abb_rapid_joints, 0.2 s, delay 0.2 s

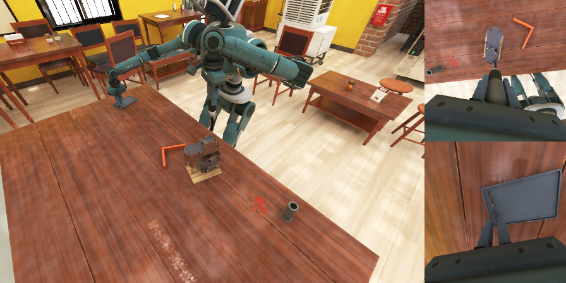R joints 51 53 -54 58 -108 75 72, 529 -483 38, 11 3 -99, -95 -29 -12, 12. L joints 117 67 -89 110 -71 108 26, 387 315 379, 2 -1 -100, -33 -94 0, 30. Torso joints 401. Base. Camera 802 780 766, -48 -53 -70, -75 66 1
T_ROB_R: MoveAbsJ [50.8,53.4,-54.0,58.2,-108.4,74.5,72.3], vmax, fine, tool0;
T_ROB_R: g_MoveTo 11.6;
T_ROB_L: MoveAbsJ [116.8,66.8,-89.5,109.7,-71.5,108.5,26.5], vmax, fine, tool0;
T_ROB_L: g_MoveTo 30.2;
Set_torso [400.8];
Set_base [0.0,0.0,0.0];

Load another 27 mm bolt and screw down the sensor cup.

T_ROB_R: MoveAbsJ [50.7,53.1,-54.1,57.9,-108.5,74.2,72.2], vmax, fine, tool0;
T_ROB_L: MoveAbsJ [116.9,66.8,-89.4,109.6,-71.4,108.6,26.5], vmax, fine, tool0;
T_ROB_L: g_MoveTo 0.4;
Set_base [0.0,-0.2,0.0];
